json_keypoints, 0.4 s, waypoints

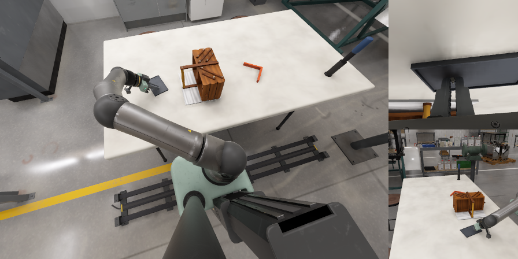R 607 203 21, 15 -65 -74, 97 23 0, 6. Base. Camera -10 134 662, 39 -11 -91, -28 -96 0
{"arm": {"points": [588.8, 281.3, 110.2, 594.2, 200.1, 21.1, 619.5, 206.1, 21.0]}, "base": [0.0, 0.0, 0.000]}

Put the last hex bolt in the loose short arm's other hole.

{"arm": {"points": [580.0, 241.3, 221.4, 588.3, 173.9, 121.9, 607.5, 179.4, 121.8]}}
